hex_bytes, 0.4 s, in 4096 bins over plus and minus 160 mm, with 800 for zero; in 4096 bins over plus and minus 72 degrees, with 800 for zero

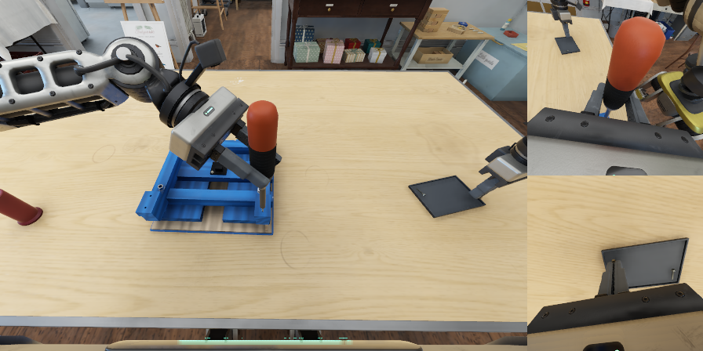R 526 419 274, 0 100 0, -95 0 -30, 2. L 3 229 191, 79 49 -37, -42 0 -91, 36. Base. Head 0 52. Camera 450, 0 79 61, 100 0 0

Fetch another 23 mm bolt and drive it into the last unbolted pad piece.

7F78177DB7F27FC7D5FFF7E17FE813800800800C2F800800800800800
